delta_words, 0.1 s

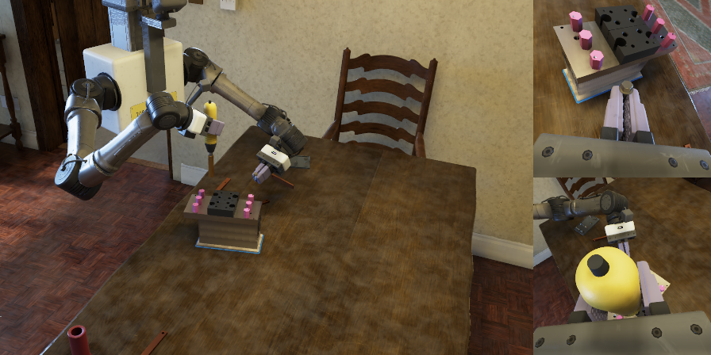R -122 641 1353, 67 47 57, 64 0 -76, 35. L 7 874 1477, -62 49 -61, -74 -10 67, 5. Base. Camera 1046, 2 51 86, 100 -4 0

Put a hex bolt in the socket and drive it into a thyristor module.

R up 1 close 16 L left 38 up 16 near 40 tipnear 7 cw 3 tipleft 3 close 5 B500500500
